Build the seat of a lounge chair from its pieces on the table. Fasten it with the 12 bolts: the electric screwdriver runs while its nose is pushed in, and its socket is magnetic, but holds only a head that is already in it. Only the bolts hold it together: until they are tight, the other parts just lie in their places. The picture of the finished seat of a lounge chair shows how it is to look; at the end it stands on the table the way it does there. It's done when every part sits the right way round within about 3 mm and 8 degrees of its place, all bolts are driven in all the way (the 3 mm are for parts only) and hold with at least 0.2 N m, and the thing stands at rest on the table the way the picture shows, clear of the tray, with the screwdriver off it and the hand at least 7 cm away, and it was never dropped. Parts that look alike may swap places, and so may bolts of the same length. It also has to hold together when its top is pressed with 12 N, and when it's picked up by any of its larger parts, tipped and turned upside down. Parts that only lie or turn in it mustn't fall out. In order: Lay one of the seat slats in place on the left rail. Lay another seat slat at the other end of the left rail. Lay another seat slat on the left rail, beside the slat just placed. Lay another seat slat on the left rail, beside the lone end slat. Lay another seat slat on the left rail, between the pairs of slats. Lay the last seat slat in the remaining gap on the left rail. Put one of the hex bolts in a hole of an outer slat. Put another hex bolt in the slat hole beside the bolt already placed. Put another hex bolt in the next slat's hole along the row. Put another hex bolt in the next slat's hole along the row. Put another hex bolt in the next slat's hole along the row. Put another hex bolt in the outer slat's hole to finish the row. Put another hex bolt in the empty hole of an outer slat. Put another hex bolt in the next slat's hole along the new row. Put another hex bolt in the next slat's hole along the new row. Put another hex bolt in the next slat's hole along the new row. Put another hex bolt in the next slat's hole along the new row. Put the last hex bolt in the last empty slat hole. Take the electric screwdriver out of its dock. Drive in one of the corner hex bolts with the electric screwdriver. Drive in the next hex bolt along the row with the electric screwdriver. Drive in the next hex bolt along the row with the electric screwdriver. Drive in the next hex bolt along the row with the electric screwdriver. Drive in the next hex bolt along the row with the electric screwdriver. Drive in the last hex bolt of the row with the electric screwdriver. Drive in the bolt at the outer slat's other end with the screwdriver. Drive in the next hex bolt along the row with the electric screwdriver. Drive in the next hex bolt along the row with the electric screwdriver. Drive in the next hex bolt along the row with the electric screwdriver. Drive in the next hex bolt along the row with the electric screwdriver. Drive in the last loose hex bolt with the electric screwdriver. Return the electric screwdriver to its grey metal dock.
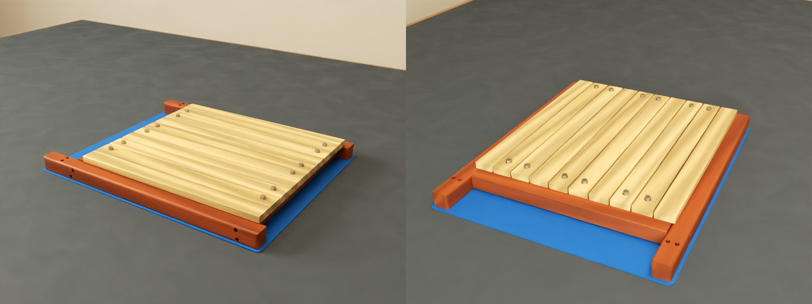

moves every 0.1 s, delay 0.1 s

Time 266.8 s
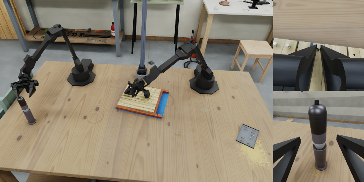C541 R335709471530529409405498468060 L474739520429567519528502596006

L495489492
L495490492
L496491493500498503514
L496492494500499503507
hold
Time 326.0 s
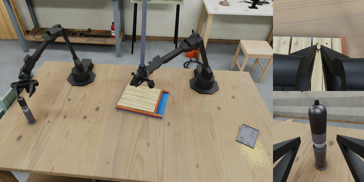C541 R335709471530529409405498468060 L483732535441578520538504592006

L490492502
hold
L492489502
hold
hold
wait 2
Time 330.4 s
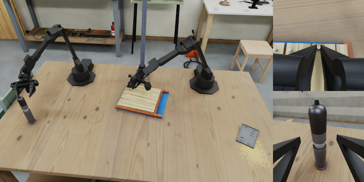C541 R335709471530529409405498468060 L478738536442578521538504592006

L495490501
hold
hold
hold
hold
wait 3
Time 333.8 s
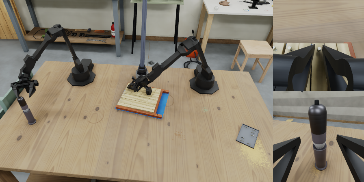C541 R335709471530529409405498468060 L479739536429565527539505592013

L499493496
L499486497500499503500
L500479497500499503504
L502474496
L504471495
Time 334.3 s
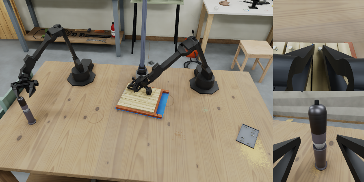C541 R335709471530529409405498468060 L480739536429565527539504592017

L504470494
L504473494
L502476495
hold
hold
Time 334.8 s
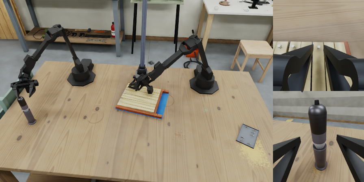C541 R335709471530529409405498468060 L482736535429565527539504592017

hold
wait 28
L498480497
L499476497
L505470495501498503500
L513464492502497502500
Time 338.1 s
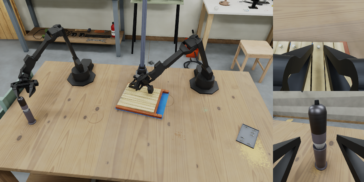C541 R335709471530529409405498468060 L482734535429565527539504592017

L526460487504494501500
L539457480506491500500
L547458472509488498500
L550461465512486496500
L550465458515483495500
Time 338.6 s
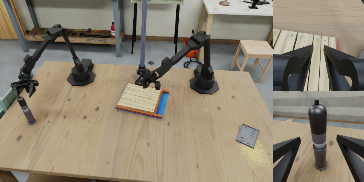C541 R335709471530529409405498468060 L497724529429566526527491596017

L550469455516481494496
L550473451517480493500
L550476449517479492500
L549477445517478491500
L547477443517477491500
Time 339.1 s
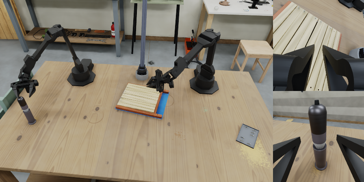C541 R335709471530529409405498468060 L517718510431569523497465594013

L547481442517476491500
L548486442517475490500
L550491444517475489500
L552494446517475488500
L553497449517474488500
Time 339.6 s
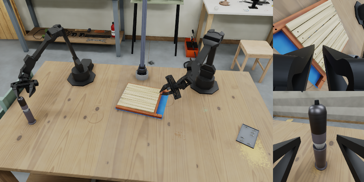C541 R335709471530529409405498468060 L537717489436574520459445573013

L554499450517474488500
L555500452517473488500
L556500454517473488500
L557501457516473488500
L559502459516473488500
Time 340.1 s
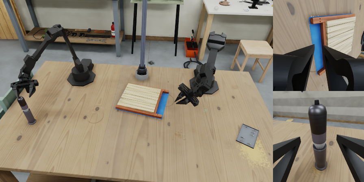C541 R335709471530529409405498468060 L559720473443580519427441535013

L560503460516473488500
L562504460516473488500
L564505461515473489500
L566506463515473489500
L567507466515473489500
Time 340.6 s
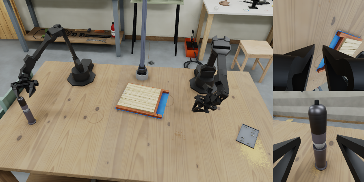C541 R335709471530529409405498468060 L584724459450585519413451490013

L568507468514473489500
L568507470514474490500
L568507471513475490500
L568507472513476490500
L569508473513476490500
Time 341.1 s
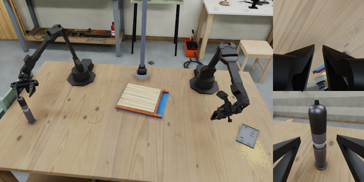C541 R335709471530529409405498468060 L610729449456587522418471450013

L568509473512477491500
L568511473511478492500
L567512472510480492500
L566512470509482492500
L559512470507486493500
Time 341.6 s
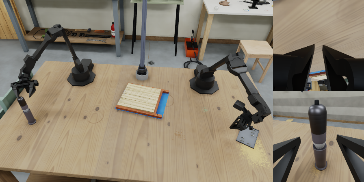C541 R335709471530529409405498468060 L636737440458587526435492424013

L551512471505489495500
L538509476503493496500
L526504482
L515499487499498498500
hold
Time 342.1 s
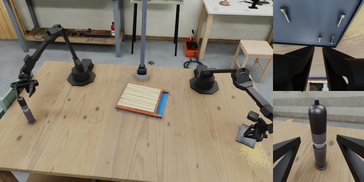C541 R335709471530529409405498468060 L650743433460587528442500418013

hold
hold
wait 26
L500496497499500499500
L498500498499502500500
L497503499
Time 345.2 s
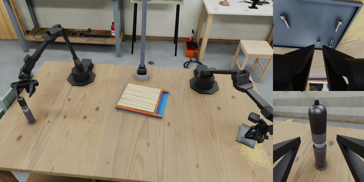C541 R335709471530529409405498468060 L651744432460587529443501418013

L496504498
L496504499499502500500
L497503499
hold
L498499499
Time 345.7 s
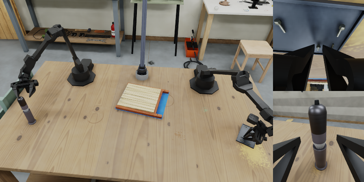C541 R335709471530529409405498468060 L650747432460587530441501419013

hold
L498497499499501499487
hold
hold
hold
hold
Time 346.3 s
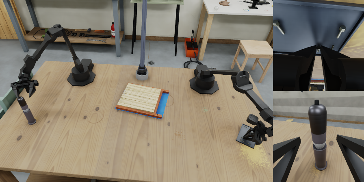C541 R335709471530529409405498468060 L650747432460587530441500419006

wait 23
L498496498
L499486496497500499500
L500474493495500499500
L496469496
L491465500
L482462507494502499500
L471464514493504500500
L458467520491509501500
L447470525489513502500
